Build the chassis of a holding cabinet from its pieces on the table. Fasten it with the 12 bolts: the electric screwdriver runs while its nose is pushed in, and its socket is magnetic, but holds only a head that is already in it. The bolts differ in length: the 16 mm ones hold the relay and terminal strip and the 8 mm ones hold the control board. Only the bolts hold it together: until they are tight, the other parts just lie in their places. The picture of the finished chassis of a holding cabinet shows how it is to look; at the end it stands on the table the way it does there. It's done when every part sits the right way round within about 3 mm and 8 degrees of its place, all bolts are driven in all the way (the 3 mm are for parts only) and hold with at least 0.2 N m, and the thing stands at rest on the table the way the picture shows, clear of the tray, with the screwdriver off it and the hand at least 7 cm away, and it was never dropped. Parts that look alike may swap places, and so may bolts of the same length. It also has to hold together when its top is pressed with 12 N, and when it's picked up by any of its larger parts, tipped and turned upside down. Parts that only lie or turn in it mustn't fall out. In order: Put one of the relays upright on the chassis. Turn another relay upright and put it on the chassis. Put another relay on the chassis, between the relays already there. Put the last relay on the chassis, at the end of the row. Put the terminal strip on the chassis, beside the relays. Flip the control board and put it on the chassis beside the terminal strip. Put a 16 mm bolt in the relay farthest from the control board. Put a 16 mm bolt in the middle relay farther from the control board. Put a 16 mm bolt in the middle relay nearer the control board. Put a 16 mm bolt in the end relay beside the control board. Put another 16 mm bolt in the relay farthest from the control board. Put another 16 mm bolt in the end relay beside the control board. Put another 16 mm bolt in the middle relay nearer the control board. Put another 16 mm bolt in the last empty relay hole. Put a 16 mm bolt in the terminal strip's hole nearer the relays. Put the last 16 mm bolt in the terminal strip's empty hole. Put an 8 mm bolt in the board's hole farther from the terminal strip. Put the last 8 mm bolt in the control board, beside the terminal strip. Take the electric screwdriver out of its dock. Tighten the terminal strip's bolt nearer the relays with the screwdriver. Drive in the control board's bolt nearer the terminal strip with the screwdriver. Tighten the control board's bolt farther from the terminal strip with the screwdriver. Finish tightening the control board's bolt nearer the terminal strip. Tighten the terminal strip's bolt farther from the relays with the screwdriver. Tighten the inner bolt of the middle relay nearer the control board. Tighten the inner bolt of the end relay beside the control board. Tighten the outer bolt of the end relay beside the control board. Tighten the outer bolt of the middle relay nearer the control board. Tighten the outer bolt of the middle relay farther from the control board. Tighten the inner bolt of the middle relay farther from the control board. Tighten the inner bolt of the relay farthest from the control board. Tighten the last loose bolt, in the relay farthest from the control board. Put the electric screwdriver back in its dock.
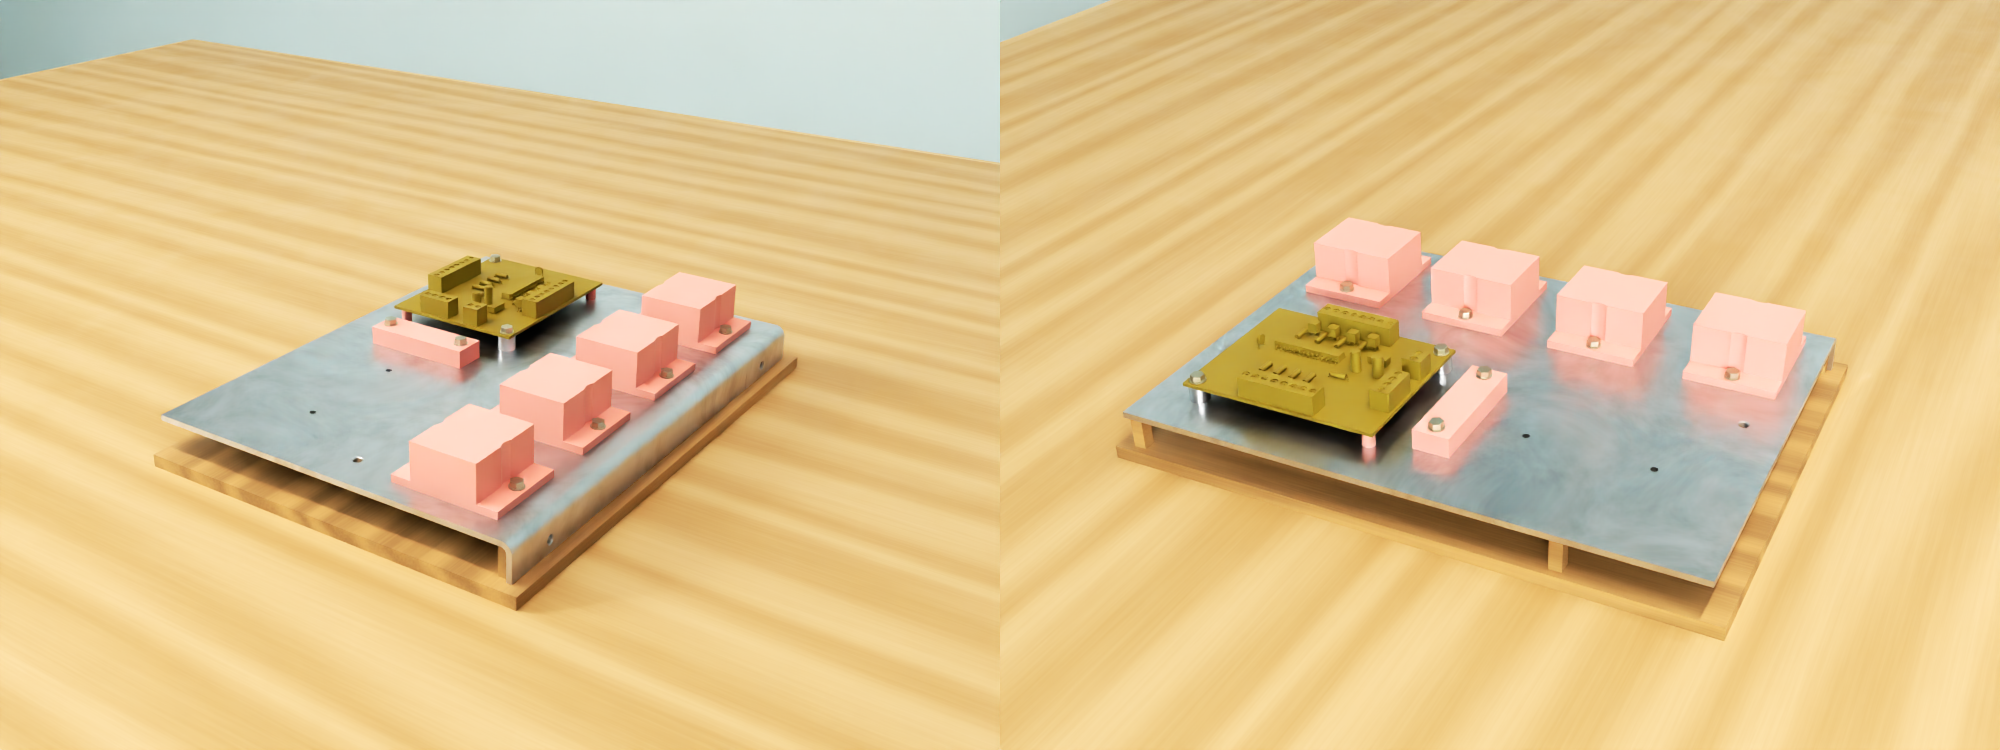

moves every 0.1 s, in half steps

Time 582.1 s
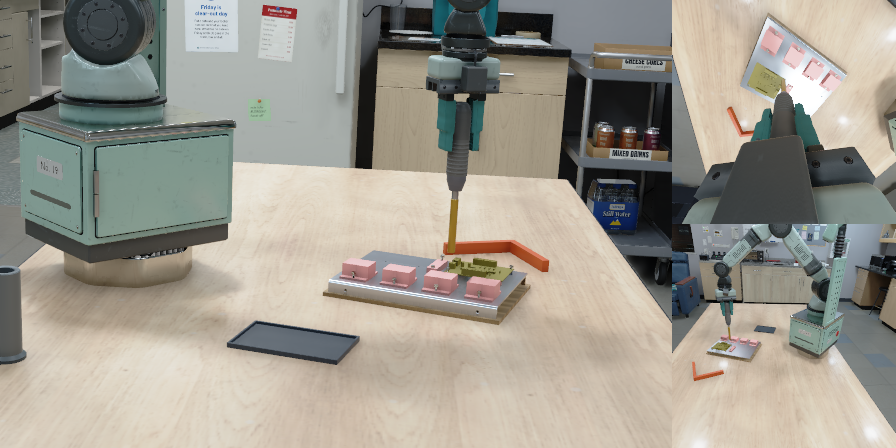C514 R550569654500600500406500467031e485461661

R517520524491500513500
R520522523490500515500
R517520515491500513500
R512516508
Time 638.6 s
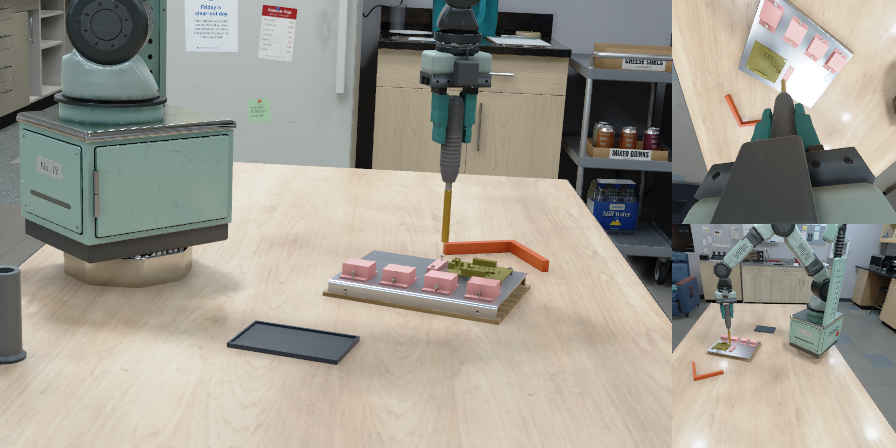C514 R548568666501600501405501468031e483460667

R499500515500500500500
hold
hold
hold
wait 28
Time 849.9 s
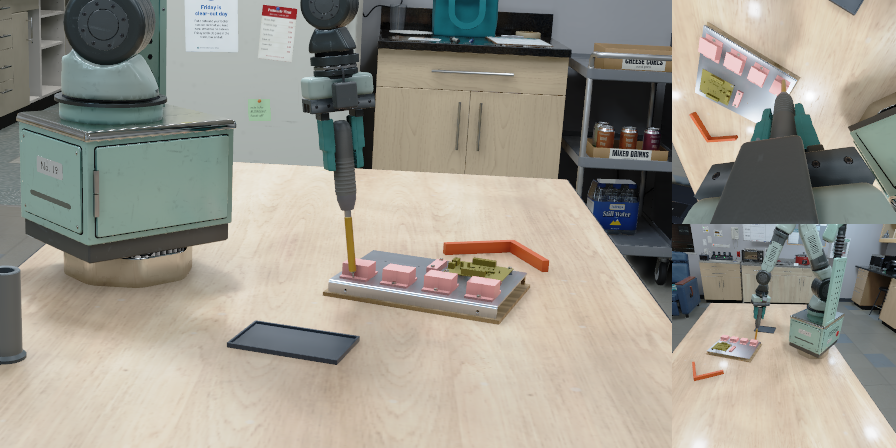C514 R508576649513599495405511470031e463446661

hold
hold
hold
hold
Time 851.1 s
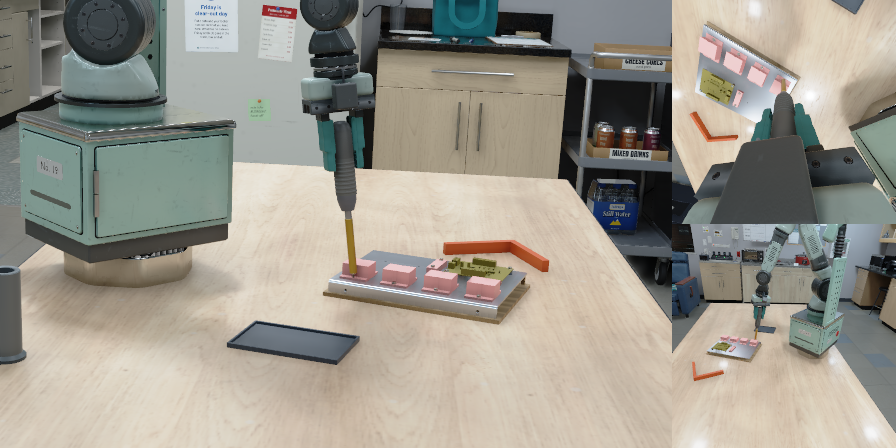C514 R508576649513599495405511470031e463446661

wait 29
R498500499
R498498499
R496498500498500499500
R496498504495500497500
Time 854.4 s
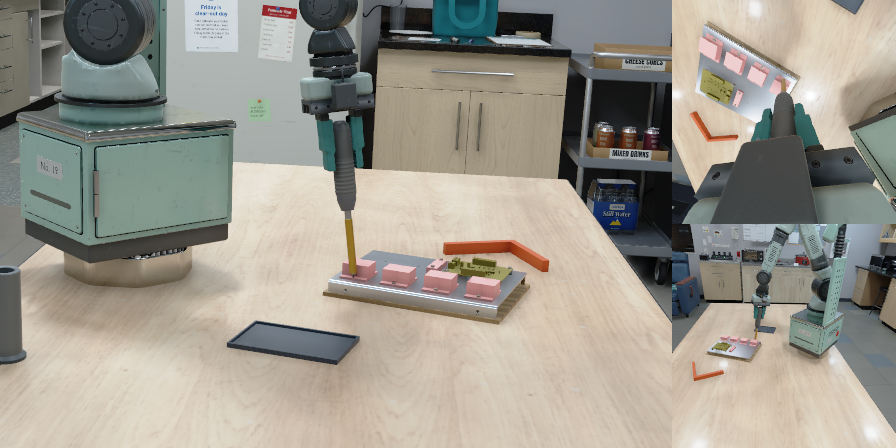C514 R508576649514599495405512470031e463446661

R494498504496500496500
R494498499498500495500
hold
R500498500498500499500
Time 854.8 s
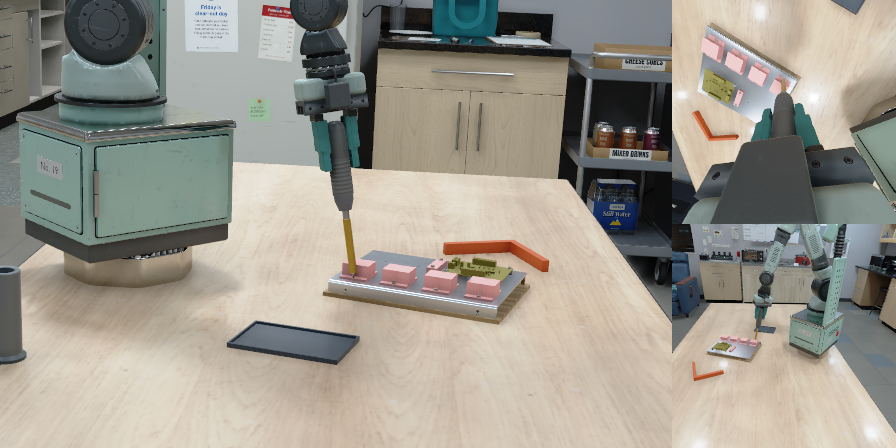C514 R507576650517598494406514470031e462446662

R502498501497500501500
R508496497500500504500
R512496495501500507500
R513496491503500508500
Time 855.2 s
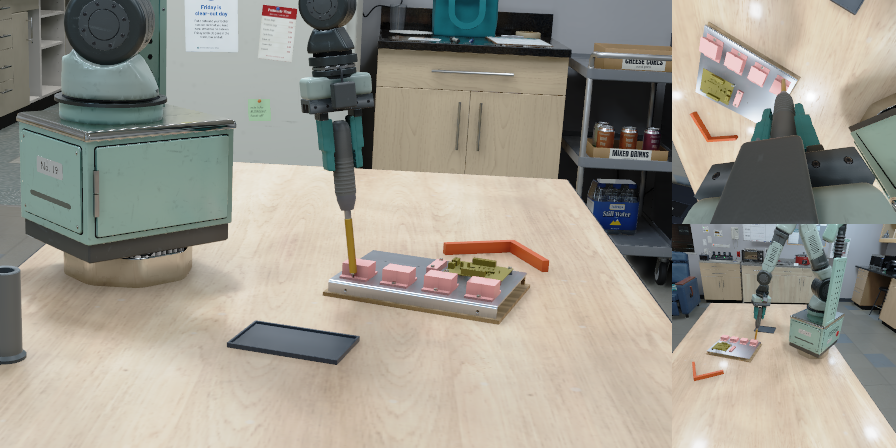C514 R508576649513599494405511470031e463446662

R518496491504500511500
R521496488504500513500
R520498492503500513500
R521498490503500513500
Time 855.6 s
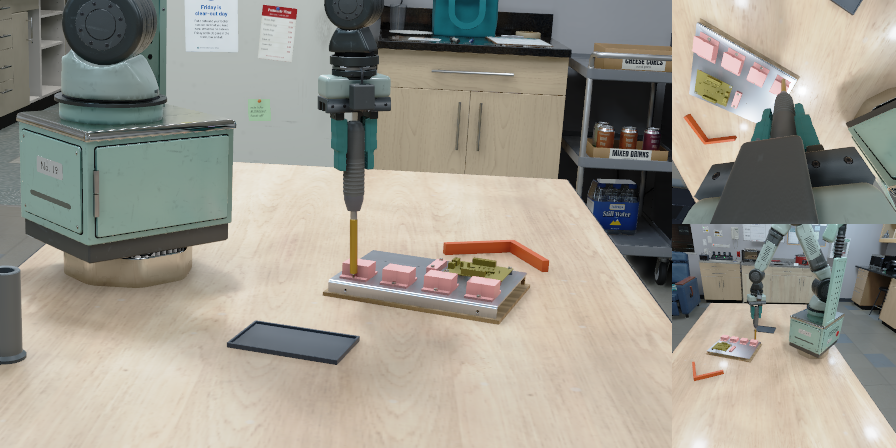C514 R512576648503600499405503470031e467449659

hold
R506498496499500502500
hold
hold
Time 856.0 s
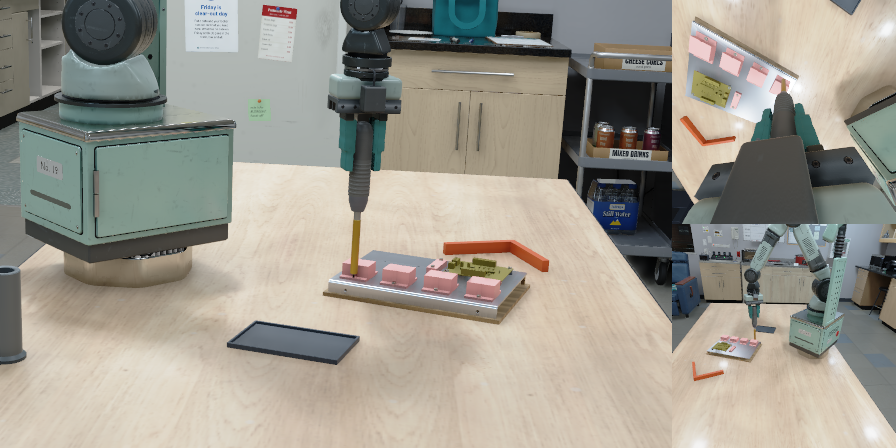C514 R514576647499600501405499470031e470450658

hold
hold
Re501500516
hold
hold
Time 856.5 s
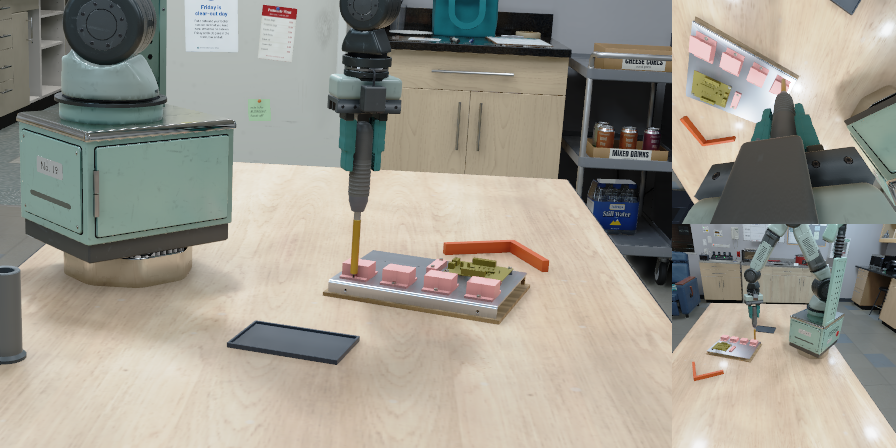C514 R514576647499600501405499470031e470450659

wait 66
R501496498
hold
R499496497
R499496497
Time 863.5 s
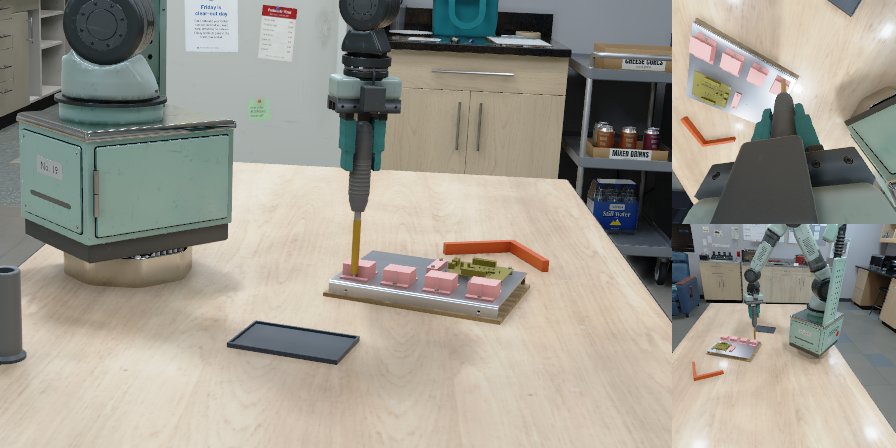C514 R514576647499600500405499470031e470450660

hold
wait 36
R500498500
hold
R500500500
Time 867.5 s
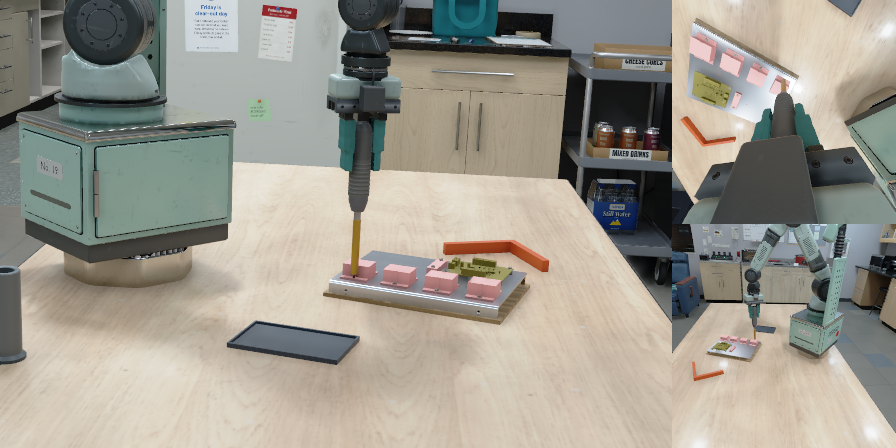C514 R514576647499600500405499470031e470450660

hold
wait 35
R499498502
hold
R499496502
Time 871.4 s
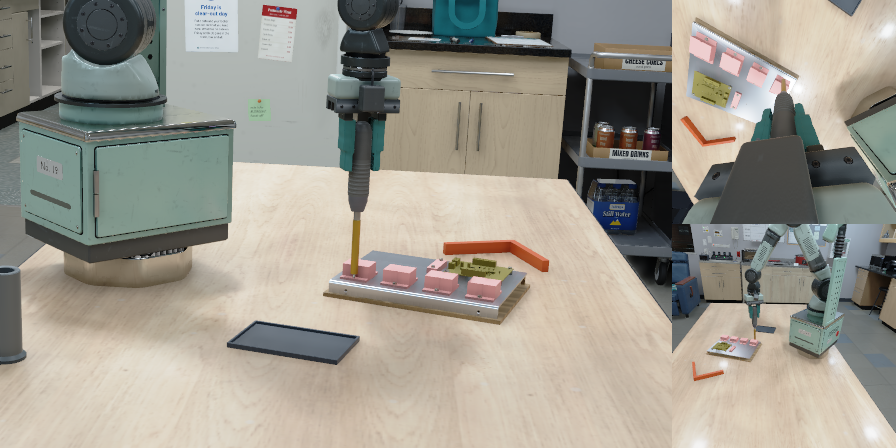C514 R514576647500600500405499470031e470450660

hold
R500498500
R500498500
hold
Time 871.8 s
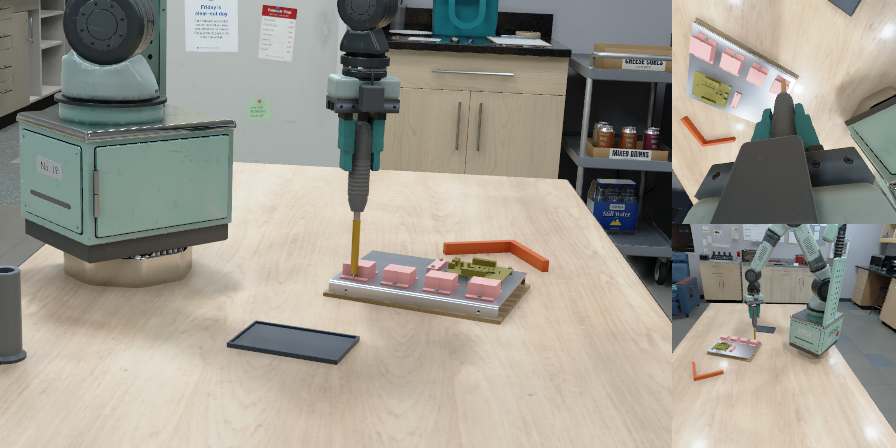C514 R514576647500600500405500470031e470450660

hold
hold
hold
R500502500
R500508500
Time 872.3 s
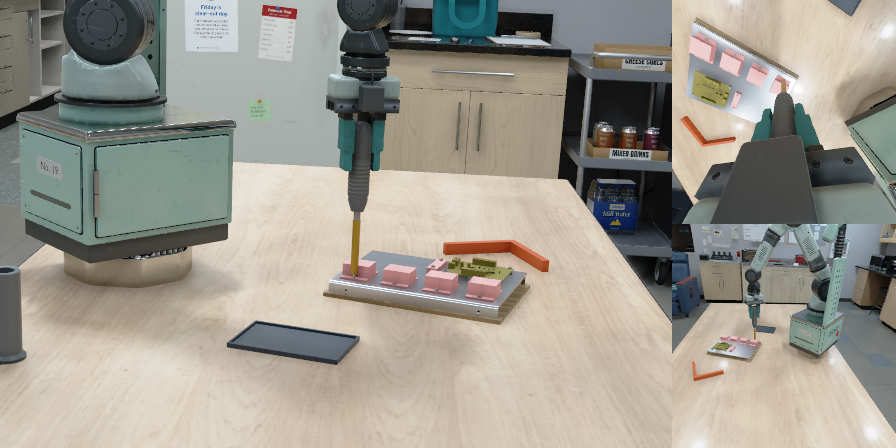C514 R514576647500600500405499470031e470450660

R500512500
hold
hold
hold
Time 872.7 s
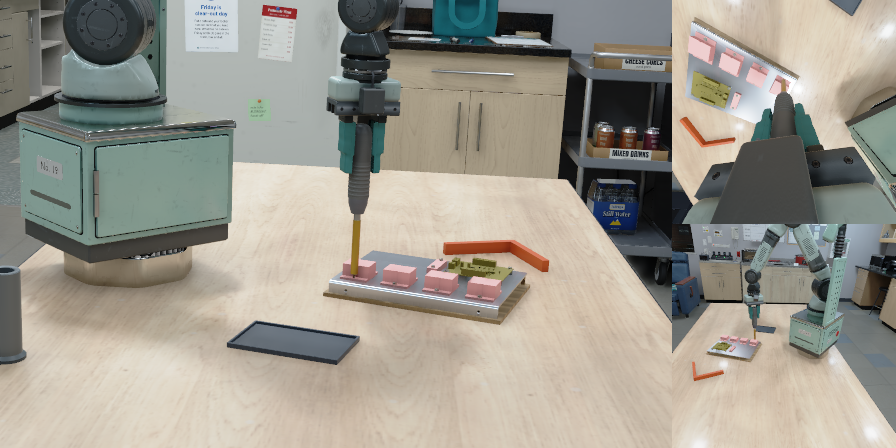C514 R514577647499600500405499470031e470450660

hold
hold
hold
hold
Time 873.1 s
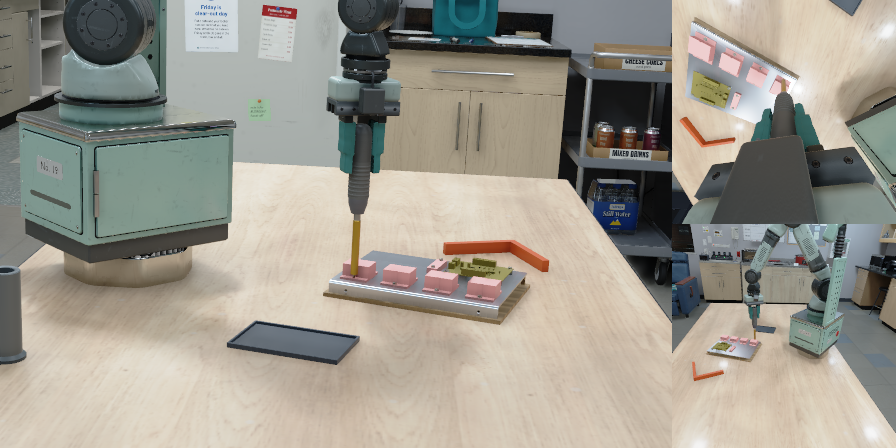C514 R514577647499600500405499470031e470450660

hold
hold
hold
hold
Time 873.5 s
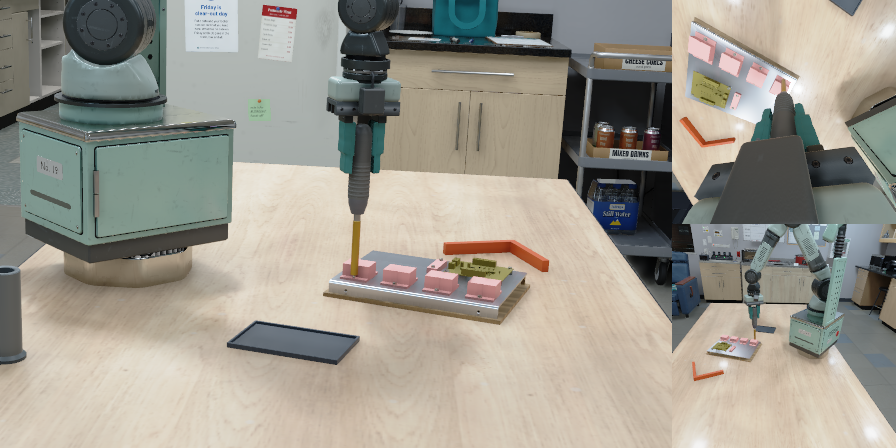C514 R514577647499600500405499470031e470450660

hold
hold
R497506501
R497508501
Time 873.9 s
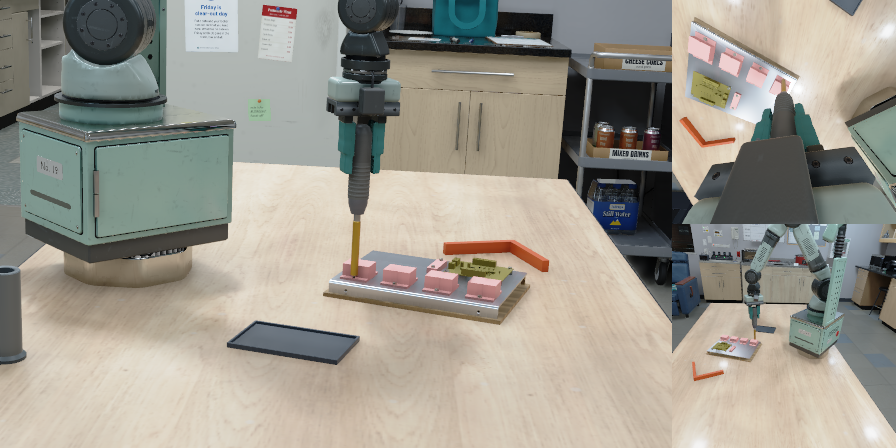C514 R514577647500600500405499470031e470450660

R500506500
R500506500
hold
hold
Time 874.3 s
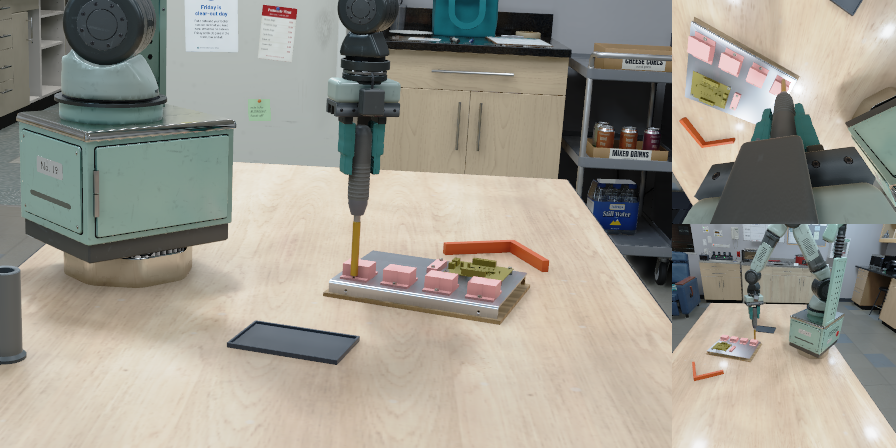C514 R514577647499600500405499470031e471451660

hold
hold
R500506500
hold
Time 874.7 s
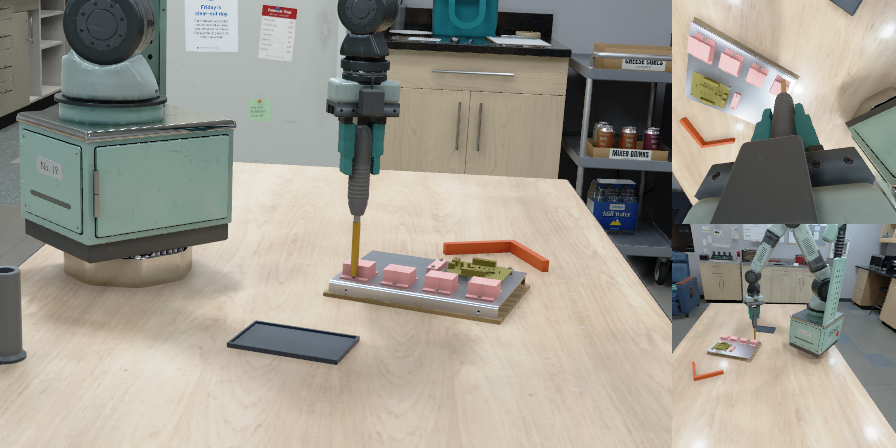C514 R514577647499600500405499470031e471451660

hold
R497506501
hold
R500506500
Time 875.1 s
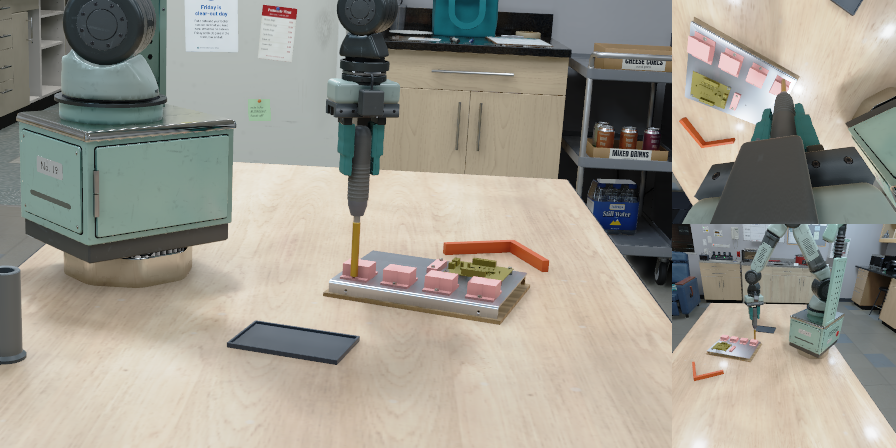C514 R514577647500600499405500470031e471451660

R500506500
hold
hold
hold
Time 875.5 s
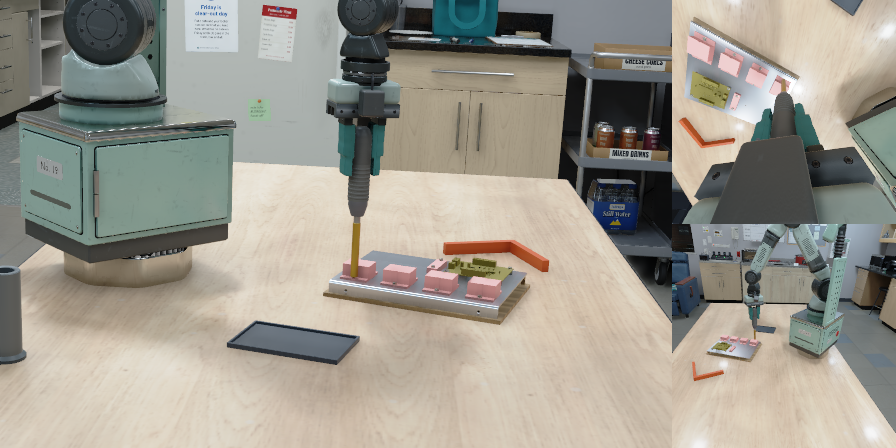C514 R514578647499600500405499470031e471451660

R500506500
hold
hold
R497506501
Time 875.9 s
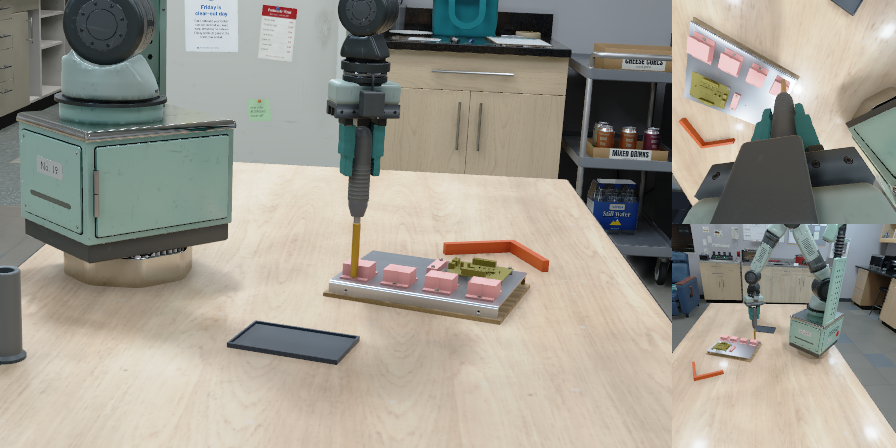C514 R514578647499600500405499470031e471451660

hold
R500506500
R500506500
hold
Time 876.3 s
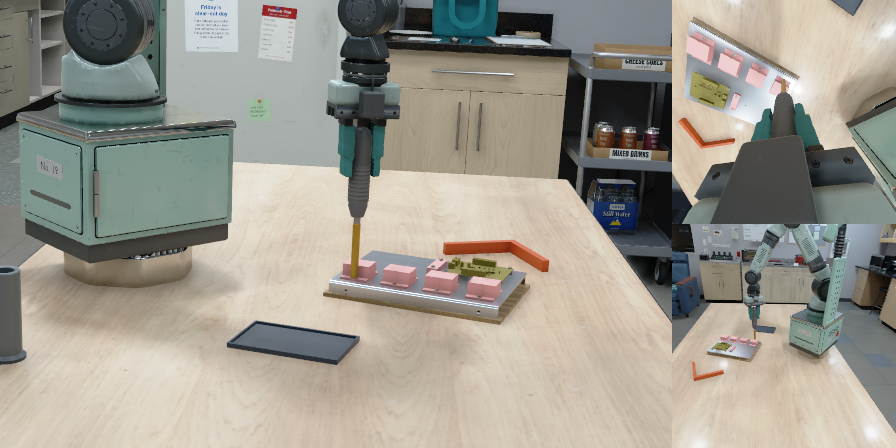C514 R514578647499600500405499470031e471451660

hold
hold
R499508502500502500500
hold
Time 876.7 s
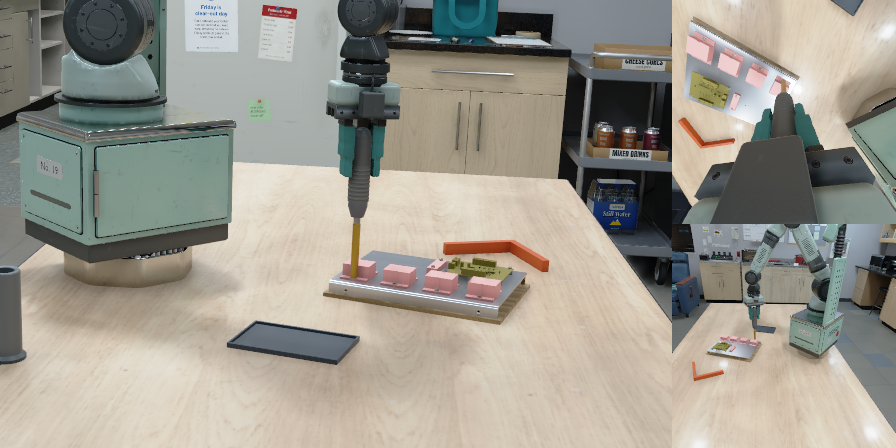C514 R514578647499600499405499470031e472451660

hold
hold
hold
hold
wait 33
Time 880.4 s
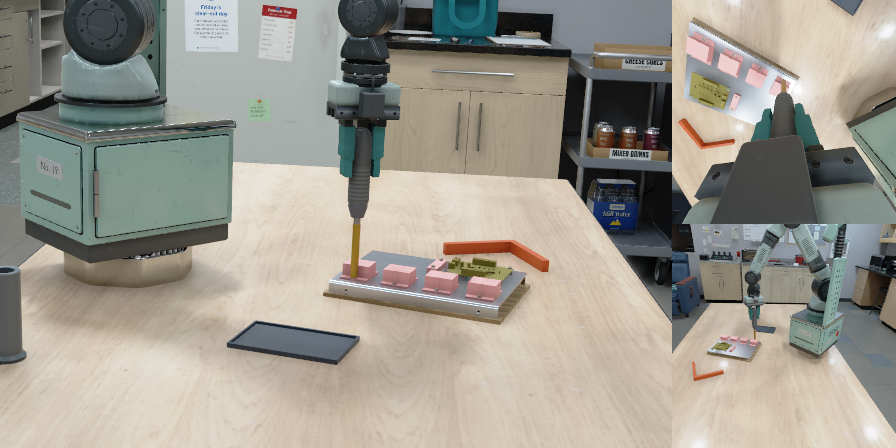C514 R514578647499600499405499470031e472451660

hold
hold
R500502500
R500498500
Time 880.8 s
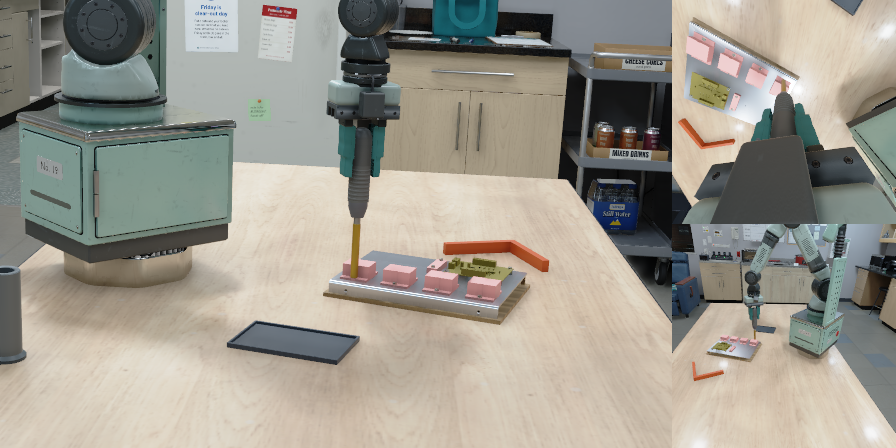C514 R514578647499600499405499470031e471451660

R498498495504500500500
R504500484512500504500
R508502475519500507500
R509504469523500507500
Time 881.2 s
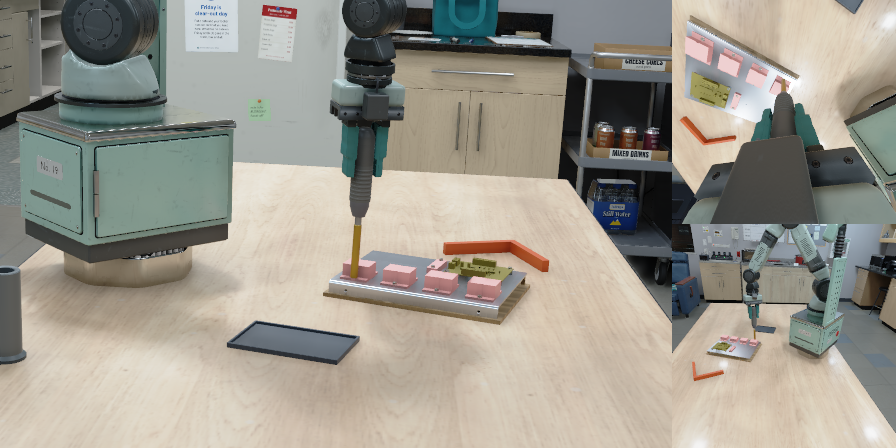C514 R515577644497600508405499470031e472452653

R509504469523500507500
R509502469523500507500
R510502467523500507500
R507502472520500505500
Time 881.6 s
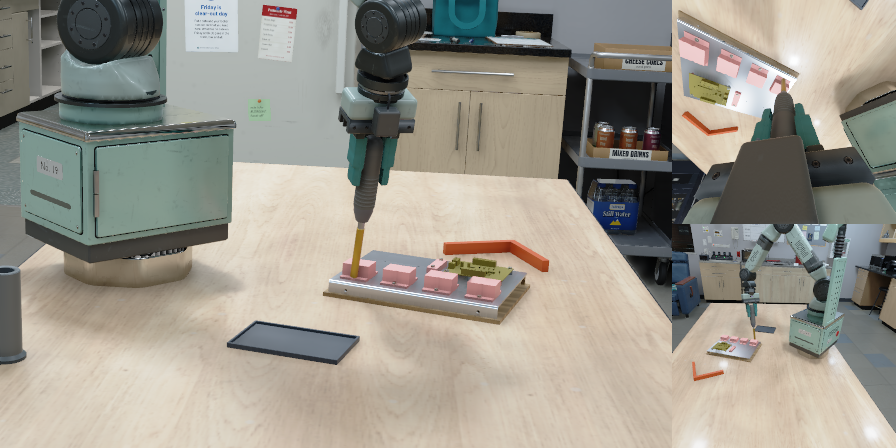C514 R517578637491596527405500470031e476457640

R506500479513500504500
R502498483510502503500
R499494493
R501490498502500501500
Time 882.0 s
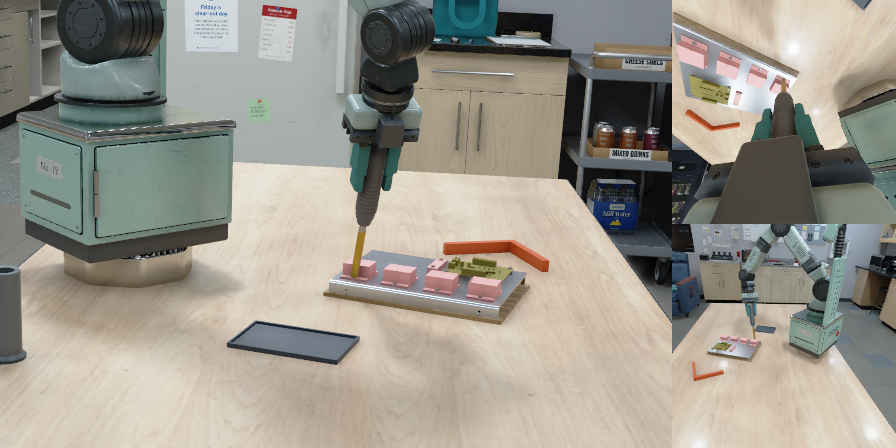C514 R518579633490594534404501471031e477460635

R500482500
R500470500
R500470500
hold
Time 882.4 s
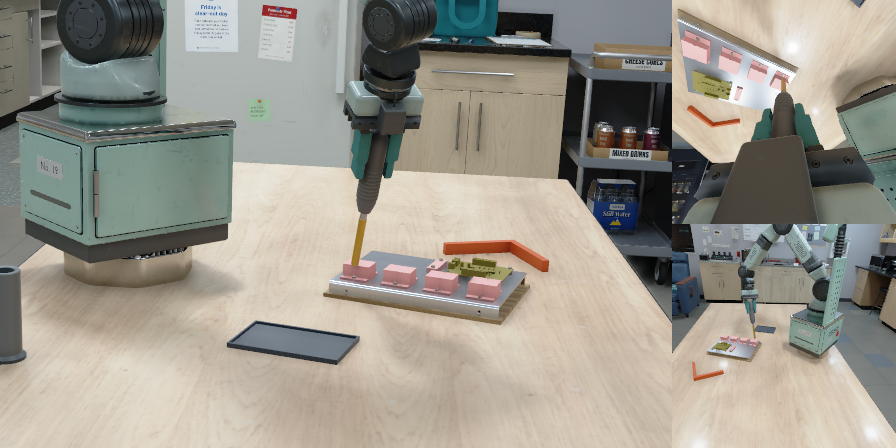C514 R518574633490593534405500470031e475458637

R500496500
hold
hold
Re496502489
hold
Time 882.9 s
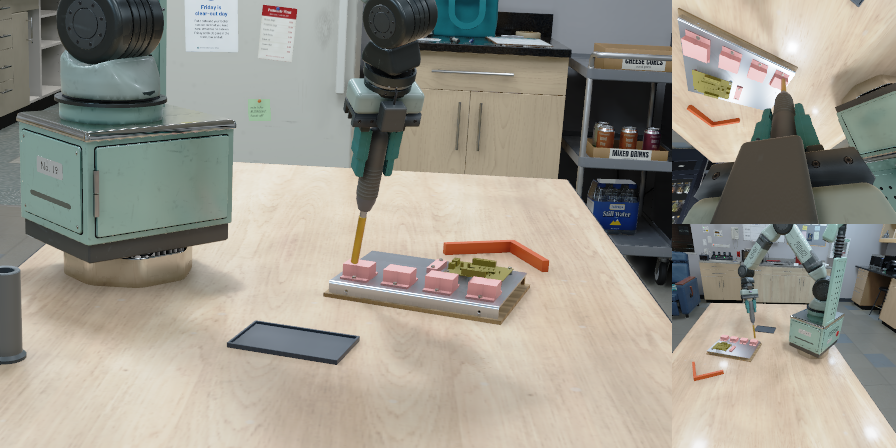C514 R518574634490593534405500470031e474458636

hold
hold
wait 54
R500496500
R498486499
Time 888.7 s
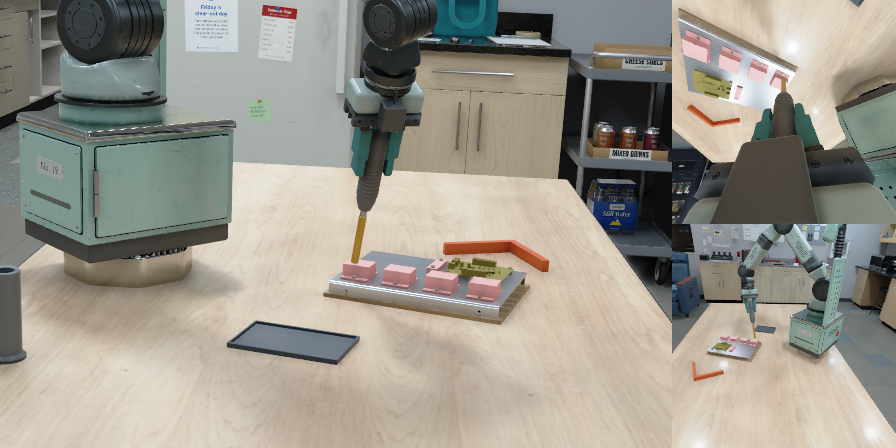C514 R518573633490593534405500470031e474458635

R494470495
R487450485498498499500
R476436468498496499500
R459436448496496498500
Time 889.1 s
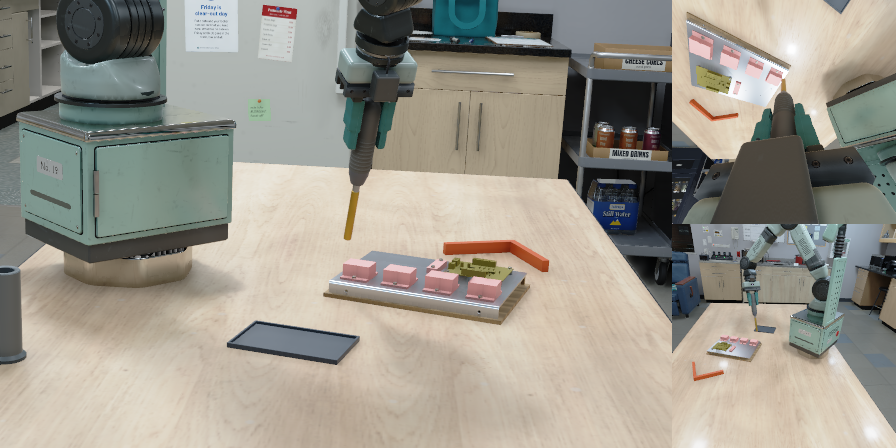C514 R513562628490594532405501468031e467453637

R446446437495494497500
R435458434493492496500
R431470432492492498500
R426478429492492498500
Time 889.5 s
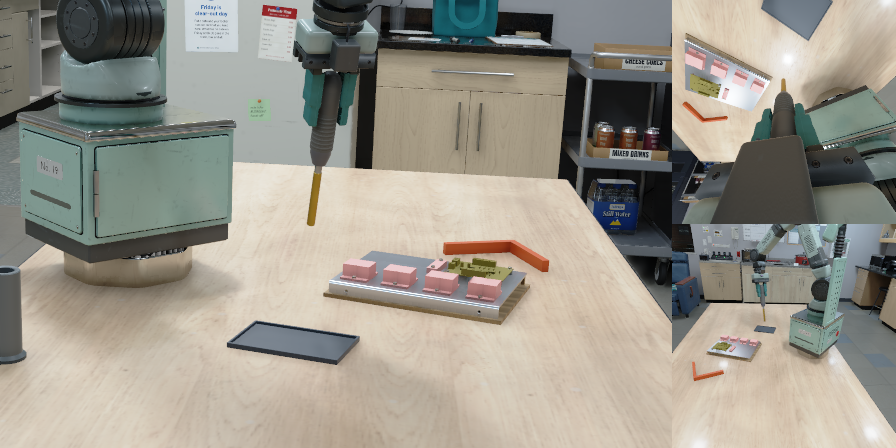C514 R499554614491596527407501463031e456447638

R419486430493492496500
R415492433493494496500
R414496435493492496500
R414498439493492496500
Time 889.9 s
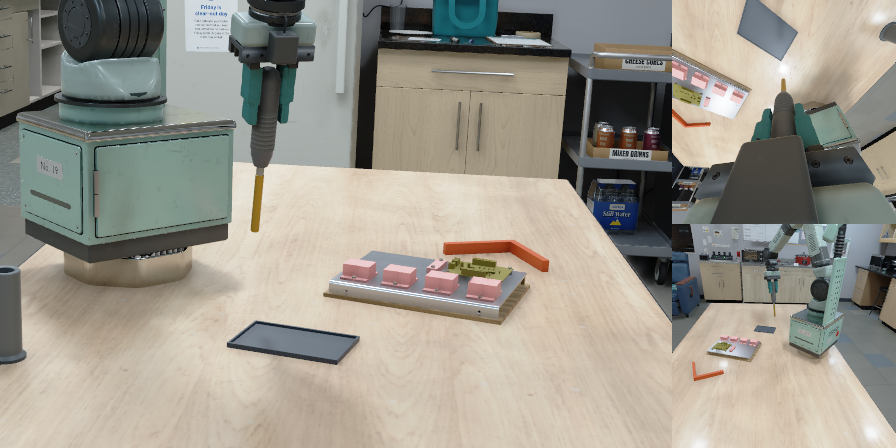C514 R480552599493597521409502458031e447444637

R416502444492492498500
R413502445492492498500
R409502445493492496500
R405500448493494496500
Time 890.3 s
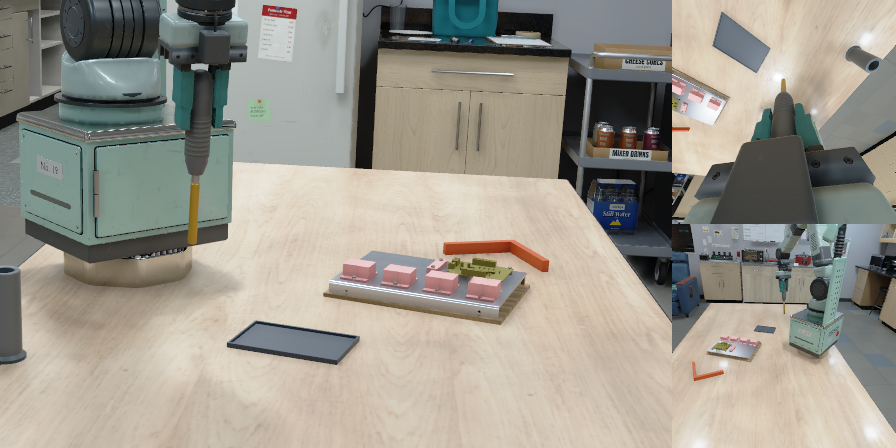C514 R460553587494599515412502452031e440442636

R408496452492494498500
R409496454492492498500
R405498457493492496500
R402498464493492496500
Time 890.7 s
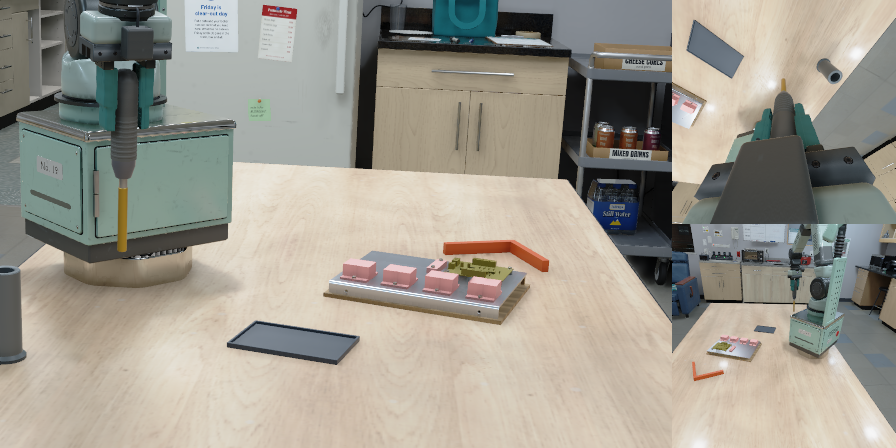C514 R439553578496600509415501448031e433442634

R397498469491492496500
R399498469492492498500
R399498474492492498500
R406500478493494496500
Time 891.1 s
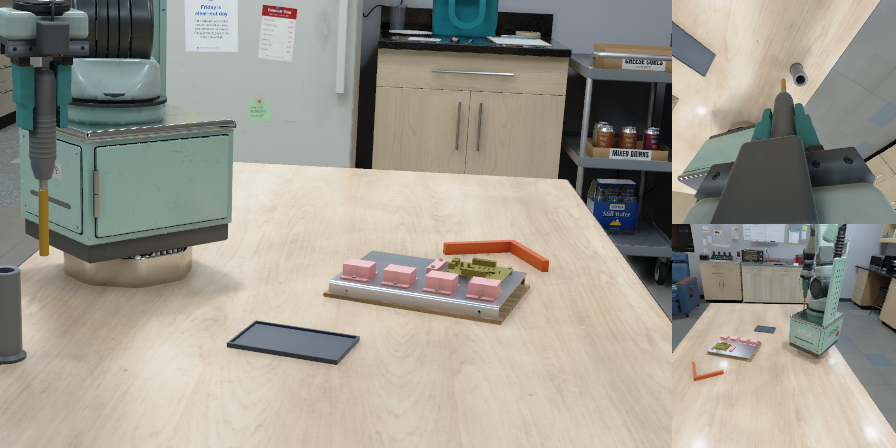C514 R417553572499600503418500442031e427441633

R424502482495494497500
R454506490496496500500
R478506495
R495502497
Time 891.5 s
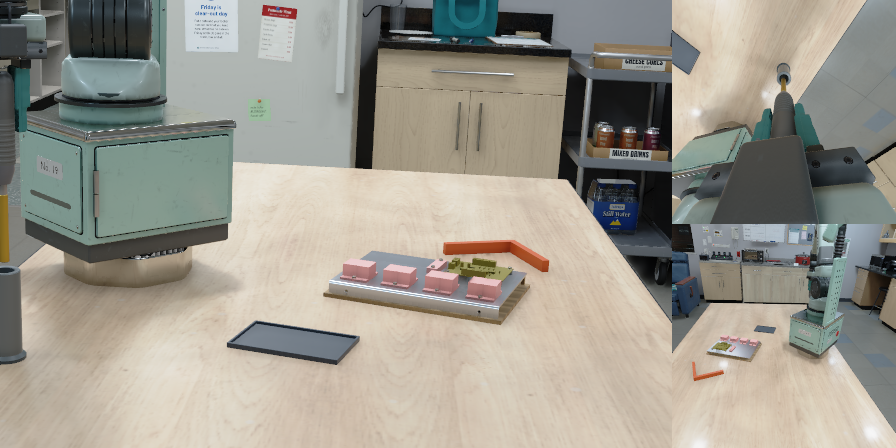C514 R408554570499600500420499441031e423442630

hold
R500498500
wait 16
R500504500
R502516496502500501500
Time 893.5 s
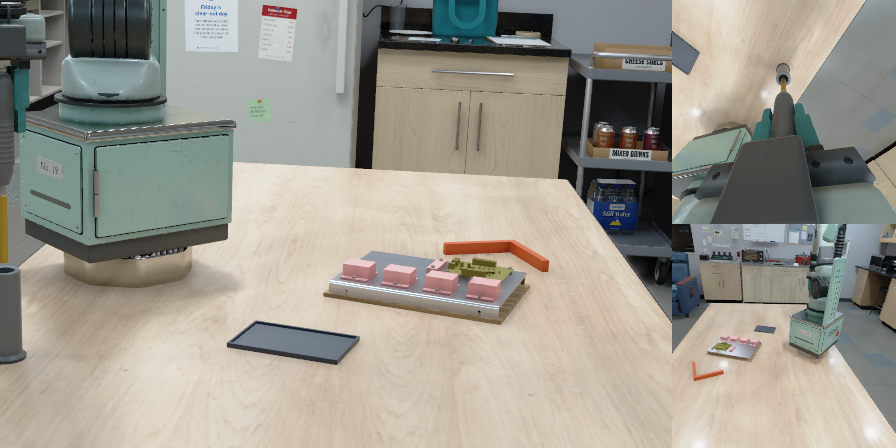C514 R408555570499600500420499441031e423442630

R502532496
R502546496502500501500
R501556498
R500558500
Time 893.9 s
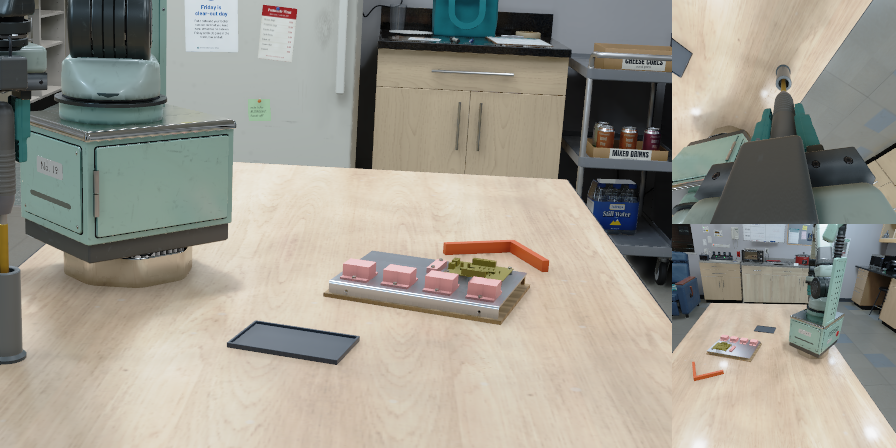C514 R408564569498600502420500441031e424446622

R500558500
R500554500
R500544500
R500538500
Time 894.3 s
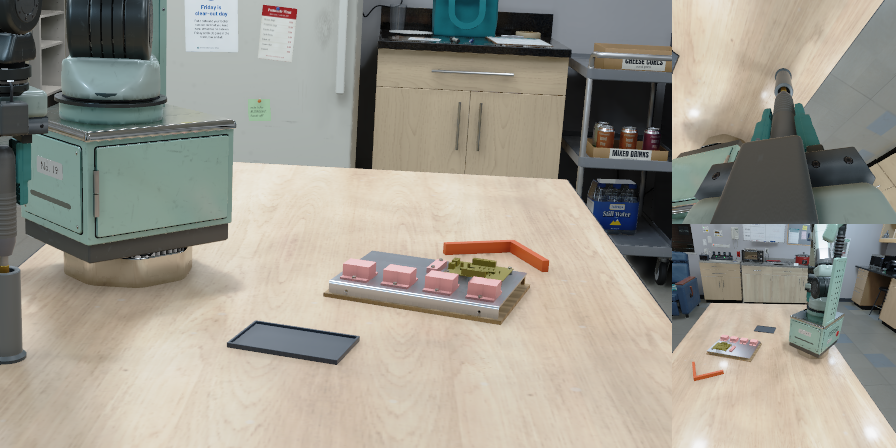C514 R408575569499600502420500441031e424451613

R500530500
R500522500
R500514500
R502508501
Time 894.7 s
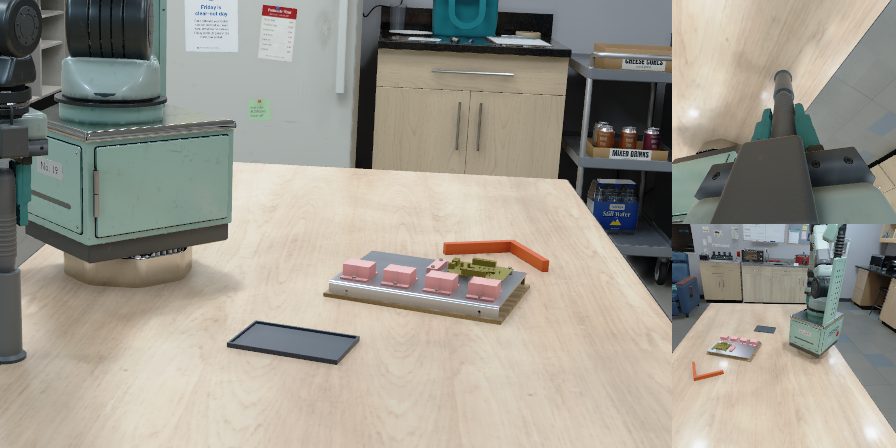C514 R408582570498600502420500441031e423454608

R503504499
hold
hold
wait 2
R502502496499500497524e484500501
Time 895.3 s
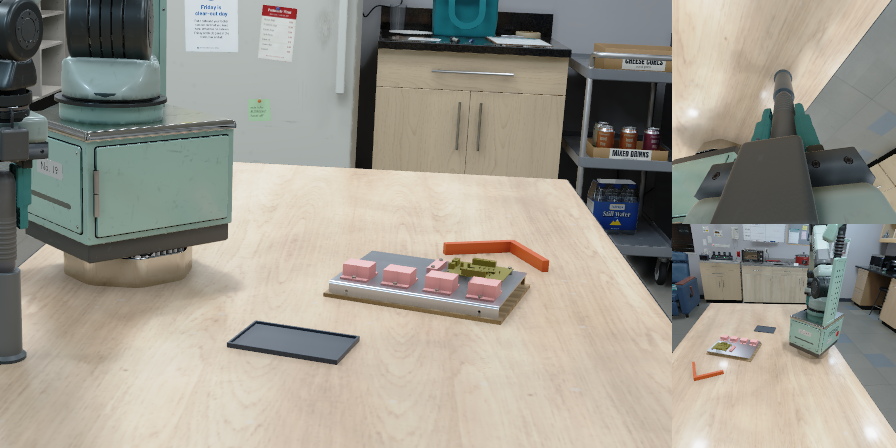C514 R408583570498600502420500441031e423454608

hold
hold
hold
hold
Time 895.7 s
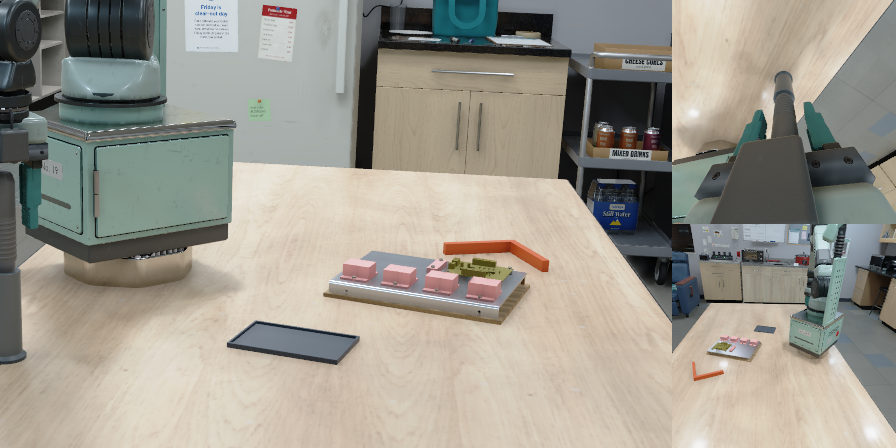C514 R408583569499600502420500441055e421454608

hold
R499492502
R499468502
R500444500
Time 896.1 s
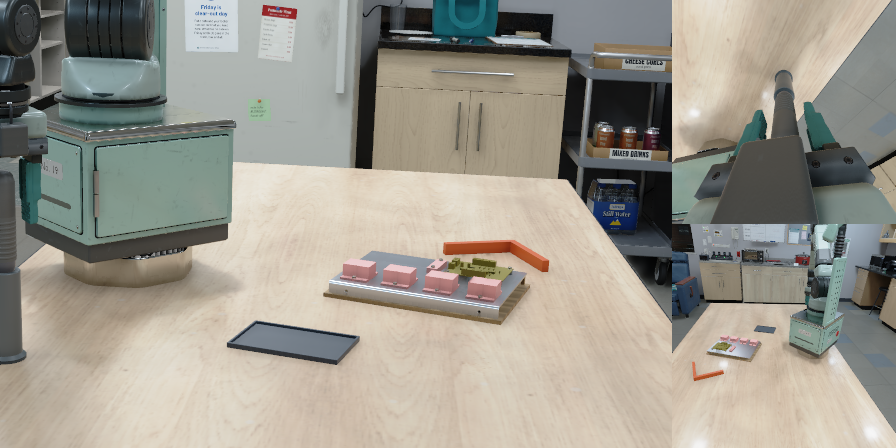C514 R408580570499600502420500441055e421452610

R499428497
R501426498
R501428498
R504444497
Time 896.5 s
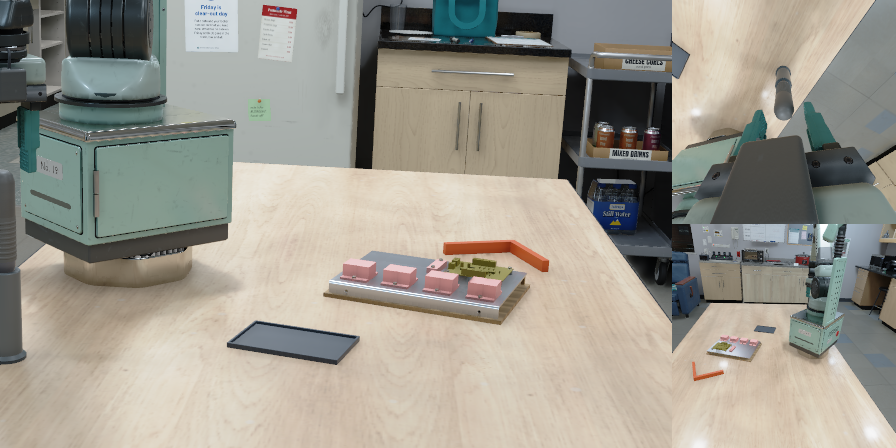C514 R408564569499600502420500441055e422446622

R501470498
hold
hold
hold
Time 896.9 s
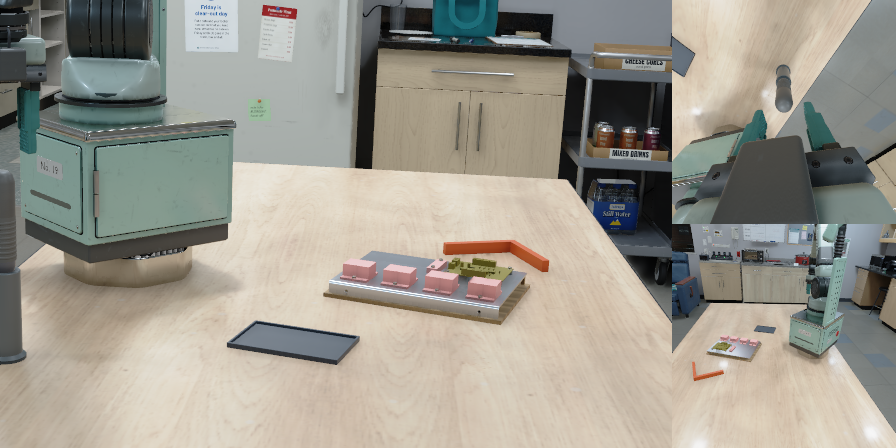C514 R408560569499600502420500441055e423445624

hold
hold
hold
hold
